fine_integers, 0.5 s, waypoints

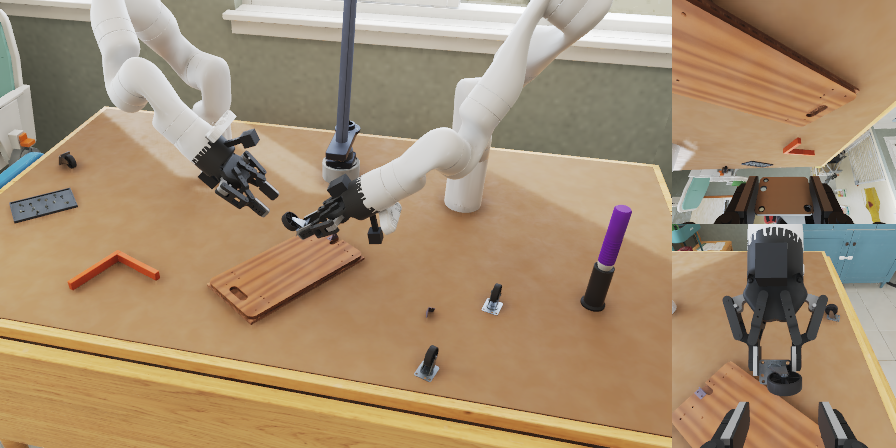R 478 -50 220, 0 74 -67, 100 0 0, 54. L 466 42 167, 0 -80 -60, 100 -2 2, 40. Camera 1430 303 868, -80 -18 -57, -22 98 0
47798,-4986,22022,-17274,-17289,-7655,5411,46650,4173,16660,16884,16421,-8151,4027

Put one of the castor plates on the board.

47826,-4678,21723,-17304,-17290,-7678,5409,46456,3563,16870,16530,16541,-8427,2514
